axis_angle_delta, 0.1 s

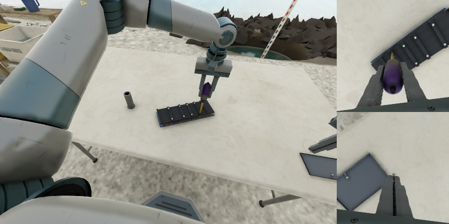R 486 -506 838, -1 16 -99, 68 73 11, 2. L 607 -40 928, 2 0 -100, -1 100 0, 33. Base. Head 14 50. Camera 129 16 1338, 62 16 -77, 24 -97 0

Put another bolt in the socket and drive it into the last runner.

right position: 2.9 5.3 0.2; rotation: 0.70 0.13 -0.70 10.0; gripper: 0.0
left position: 0.0 0.0 -0.4; rotation: 0.93 -0.36 -0.01 0.4; gripper: 0.0
base: 0.0 0.0 0.0
head: -0.2 0.1
